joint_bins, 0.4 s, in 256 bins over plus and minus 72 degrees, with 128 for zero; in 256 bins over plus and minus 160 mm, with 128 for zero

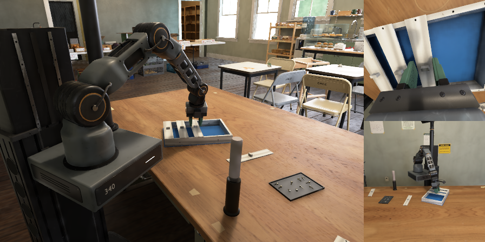R joints -81 54 83 19 35 -60, 111 559 67, -16 19 -97, 80 60 -1, 36. Torso joints 510. Base. Camera 621 -388 514, -49 79 -38, 85 52 -2

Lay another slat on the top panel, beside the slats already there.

139 121 129 120 135 149 97 128 128 128 128
